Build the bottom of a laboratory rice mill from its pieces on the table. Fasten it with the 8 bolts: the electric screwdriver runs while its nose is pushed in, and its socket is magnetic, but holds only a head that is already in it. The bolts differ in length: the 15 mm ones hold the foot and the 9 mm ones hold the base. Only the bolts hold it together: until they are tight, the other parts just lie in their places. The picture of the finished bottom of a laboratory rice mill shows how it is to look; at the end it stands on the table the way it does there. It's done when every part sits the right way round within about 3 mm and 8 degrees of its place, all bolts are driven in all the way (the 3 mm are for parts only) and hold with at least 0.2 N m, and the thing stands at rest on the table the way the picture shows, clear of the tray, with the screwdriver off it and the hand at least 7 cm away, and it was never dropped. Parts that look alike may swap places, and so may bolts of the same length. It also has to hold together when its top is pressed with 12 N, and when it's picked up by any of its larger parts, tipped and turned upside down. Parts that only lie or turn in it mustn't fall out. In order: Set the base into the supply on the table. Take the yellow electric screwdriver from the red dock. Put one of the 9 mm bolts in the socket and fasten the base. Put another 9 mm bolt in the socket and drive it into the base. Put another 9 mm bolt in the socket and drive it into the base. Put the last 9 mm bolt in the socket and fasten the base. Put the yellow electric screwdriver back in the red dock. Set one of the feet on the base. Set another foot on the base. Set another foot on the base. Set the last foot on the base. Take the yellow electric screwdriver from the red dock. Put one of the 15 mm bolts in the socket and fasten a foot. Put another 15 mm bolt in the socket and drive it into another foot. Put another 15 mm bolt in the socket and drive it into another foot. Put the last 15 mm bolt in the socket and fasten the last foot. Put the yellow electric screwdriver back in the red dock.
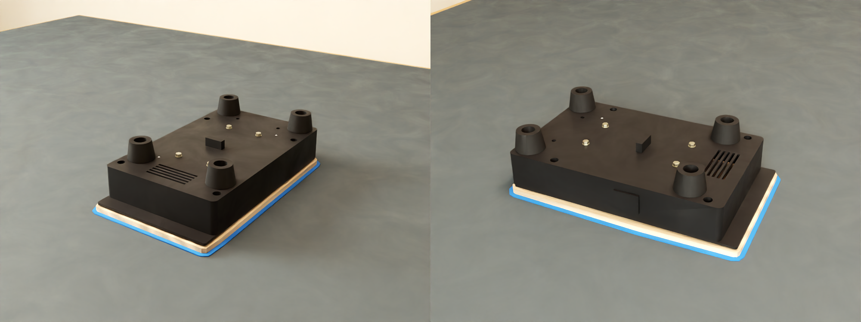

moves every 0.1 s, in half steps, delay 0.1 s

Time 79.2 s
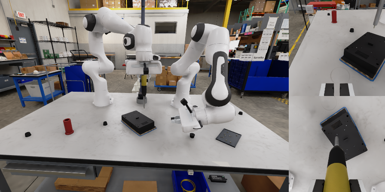C520 R498547438501600499400501490030e419459521 L536589403404523516517500599007e598481464

R455546571
R464552563501500502500
R473556551 L501500502
R477556538
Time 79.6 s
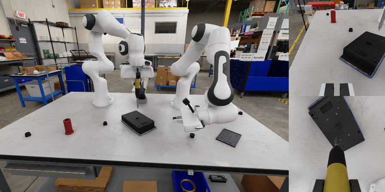C520 R489556453501600500400501490030e414457533 L537589402404523517518500598007e598481464

R484546521 L500500500
R493532511
R498514504
hold
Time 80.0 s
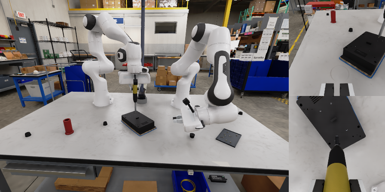C520 R485567458500600500400500490030e414457534 L538589402404523517518500598007e598481464

R500498500
hold
hold
hold
hold
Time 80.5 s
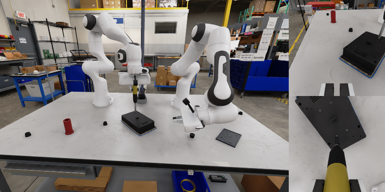C520 R485567459500600500400500490030e414457534 L538589402404523517518500598007e598481464

hold
hold
hold
hold
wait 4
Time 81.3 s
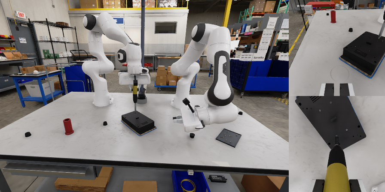C520 R485567459500600500400500490030e414457534 L538589402404523517518500598007e598481464

hold
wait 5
R500502500
R500508500
R500512503
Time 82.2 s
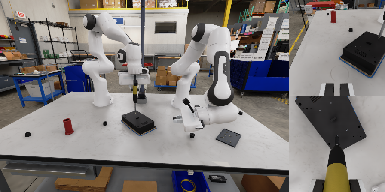C520 R485568459500600500400500490030e414457534 L538589402404523517518500598007e598481464

R501514502
R500514500
R499516498
R500516500
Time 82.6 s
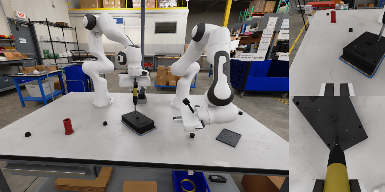C520 R485571459500600500400500490030e415458532 L538589402404523517518500598007e598481464

R500516500
hold
hold
hold
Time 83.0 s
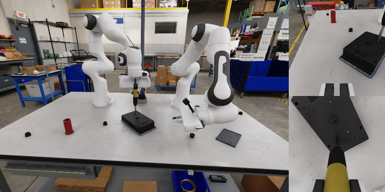C520 R485572459500600500400500490030e416458530 L538589402404523517518500598007e598481464

hold
hold
hold
hold
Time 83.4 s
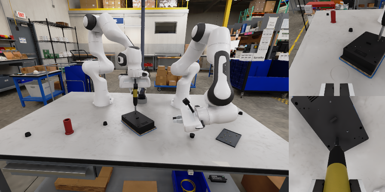C520 R485572459500600500400500490030e416458530 L538589402404523517518500598007e598481464

hold
hold
R498508501
R498510501
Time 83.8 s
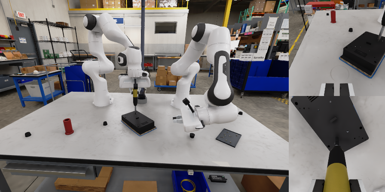C520 R485572459500600500400500490030e416458530 L538589402404523517518500598007e598481464

hold
hold
hold
R500510500
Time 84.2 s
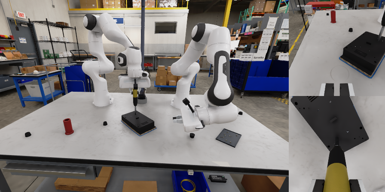C520 R485573459500600500400500490030e416458530 L538589402404523517518500598007e598481464

hold
hold
hold
R498510501
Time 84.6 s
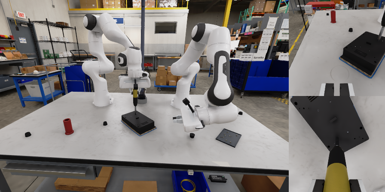C520 R485573459500600500400500490030e416458530 L538589402404523517518500598007e598481464

hold
hold
hold
hold
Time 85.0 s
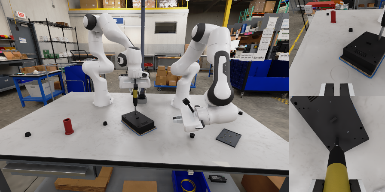C520 R485573459500600500400500490030e416458530 L538589402404523517518500598007e598481464

hold
hold
R498510501
hold
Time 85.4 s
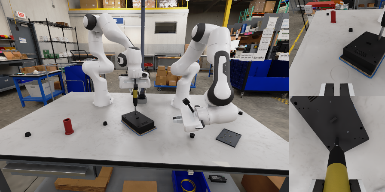C520 R485573459500600500401500490030e416458530 L538589402404523517518500598007e598481464

hold
hold
hold
hold
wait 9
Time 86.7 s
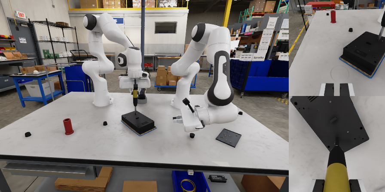C520 R485573459500600500400500490030e416458530 L538589402404523517518500598007e598481464

hold
hold
hold
L504498499503500497500
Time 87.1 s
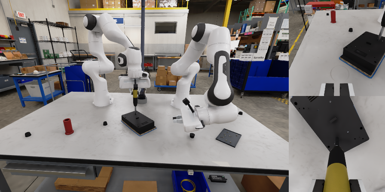C520 R485573459500600500400500490030e416458530 L538589402404523517518500598007e598481464

L512498498505500493500
L529496497508498485500
L544494497512494477500
L564494496516492469500
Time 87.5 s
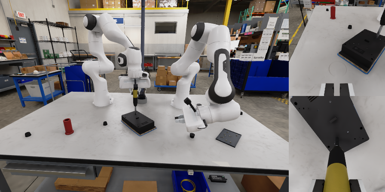C520 R485573459500600500400500490030e416458530 L542588402406529517516494598007e598480466

L580496496521490462500
L593502493524484454500
L597506492524480451500
L599512494522478451500
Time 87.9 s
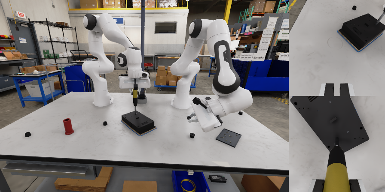C520 R485573459500600500400500490030e416458530 L559588401416552515502475597007e596473473

L603518495522478451500
L602522498519474451500
L601528499518472449500
L598532499514470452500
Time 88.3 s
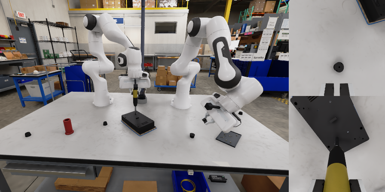C520 R485573459500600500400500490030e416458530 L580592400436576511474465590007e595470478

L592536499512468451500
L592542499509466451500
L590546496507466452500
L586552497506466454500
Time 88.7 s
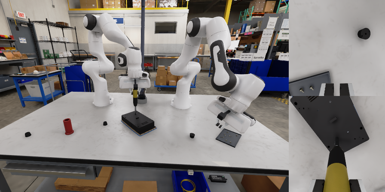C520 R485573459500600500400500490030e416458530 L600599399463593506442472577007e594470478

L574556498501468455500
L558558501499472462500
L544554500497476468500
L528542500496482477500e472524466
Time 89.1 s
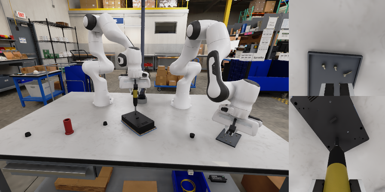C520 R485573459500600500400500490030e416458530 L615611399490599502421491560007e592474472

L516528500497488484500
L506516501
hold
L500502500
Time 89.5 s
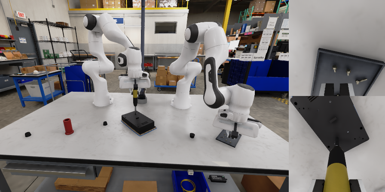C520 R485573459500600500400500490030e416458530 L618616399499600500416499554007e588478467

L500500500499500498500
hold
hold
hold
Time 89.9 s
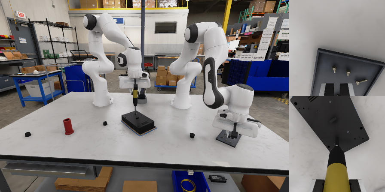C520 R485573459500600500400500490030e416458530 L618616399500600500416500554007e588478467

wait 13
L500502500
L502508499e492506491
L502516499
L502520499
L504518499e492514484
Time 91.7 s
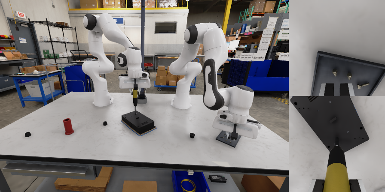C520 R485573459500600500400500490030e416458530 L618618399500600500416500554007e587479465

L502514499
L500512500
Le489508493
L500504500
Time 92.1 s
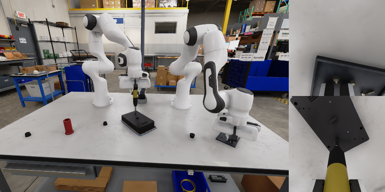C520 R485573459500600500400500490030e416458530 L619621399500600500416500554007e586481463

hold
L501504502e488506495
hold
hold
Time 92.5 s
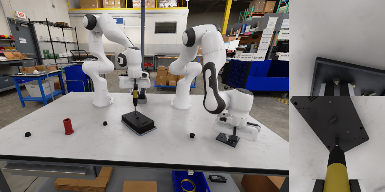C520 R485573459500600500400500490030e416458530 L619621399500600500416500554007e584482462

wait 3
L500500500
L500500500500500500493
hold
hold
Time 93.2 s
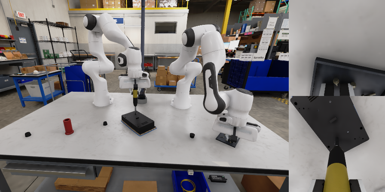C520 R485573459500600500400500490030e416458530 L619621399500600500416500554003e583482462

hold
hold
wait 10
R498506501 L500494500
R498500501 L497486500501502502500e491492508
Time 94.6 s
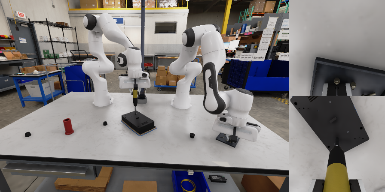C520 R485573459500600500400500490030e416458530 L619621399500600500416500554002e583482462

R498490501 L493470498501506507500
R500480497 L486456499502510514500e502472527
R507462489 L474442500499516521500
R515444477 L456434500500522528500
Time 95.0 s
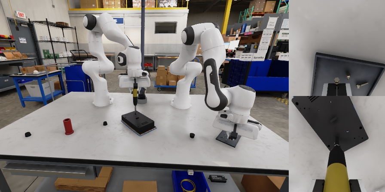C520 R485571459500600500400500490030e415458531 L617616399495600500418496557002e583479465

R522434464 L437430503498528535500
R527432449 L419434505498530541500
R536436434 L407446507495532544500
R541444424 L401458506492530543500
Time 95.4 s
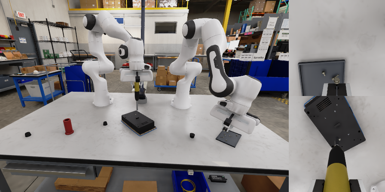C520 R489559452500600500401500490030e415458531 L605602399472596502434479572002e586471476

R546456420 L393466506490530545500
R550464417 L386468504487528544500
R553472414 L386474504483528545500
R558476413 L389480504481526547500
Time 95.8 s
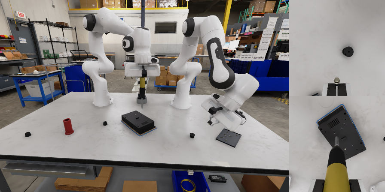C520 R499549435500600500400500490030e420460518 L583594401445583504460469586002e587468480

R560484416 L390490505481524547500
R562490418 L390494505480522545500
R565496422 L389498507477520545500
R566498429 L389500507476518546500
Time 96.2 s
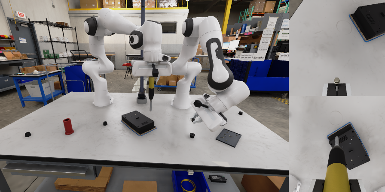C520 R511545417500600500400500490030e428468500 L560591402422562506486473595002e586470477

R559500443 L392506504476514546500
R548500458 L399508503478512542500
R535502476 L414510503480508535500
R522502489 L432508502483506527500
